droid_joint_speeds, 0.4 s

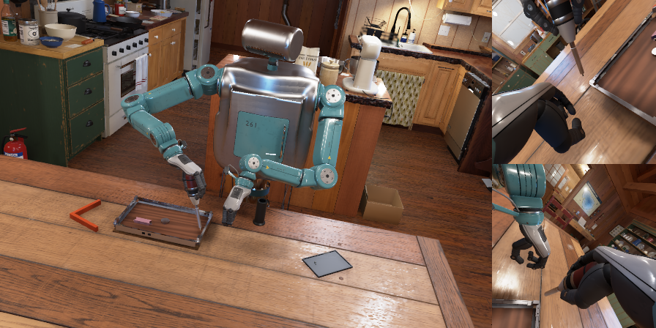R joints 54 56 -55 109 84 -42 -20, 494 -160 196, 16 24 -96, 50 82 29, 26, tips 16 25 124, 24 66 125, 6 66 124. L joints 41 7 -67 99 4 -86 58, 442 -41 73, 0 0 -100, -98 19 0, 2, tips 18 -34 107, 18 -60 108, 7 -43 74. Torso joints 320. Base. Camera 1664 115 911, -89 -9 -44, -16 98 12

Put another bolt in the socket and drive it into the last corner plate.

[-0.18, 0.03, 0.02, -0.18, 0.23, 0.14, -0.44, 0.89, 0.000, 0.000, 0.000, 0.000, 0.000, 0.000, 0.000, 0.000, 0.000, 0.00, -0.01, -0.01, -0.01, -0.01, -0.01, 0.00, 0.98, 0.000, 0.000, 0.000, 0.000, 0.000, 0.000, 0.000, 0.000, 0.000, 0.000, 0.000, 0.000, 0.000]
